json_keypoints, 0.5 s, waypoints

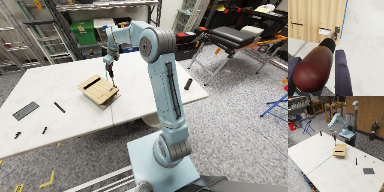R 636 176 287, 14 33 -93, 81 -57 -8, 47. Base. Camera 11 159 673, 59 -21 -78, -34 -94 0
{"arm": {"points": [619.5, 136.9, 398.9, 608.5, 195.5, 289.5, 663.1, 157.0, 284.0]}, "base": [0.0, 0.0, 0.000]}

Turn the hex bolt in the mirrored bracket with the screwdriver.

{"arm": {"points": [635.2, 166.2, 405.5, 611.7, 199.2, 287.7, 649.3, 143.9, 283.7]}}
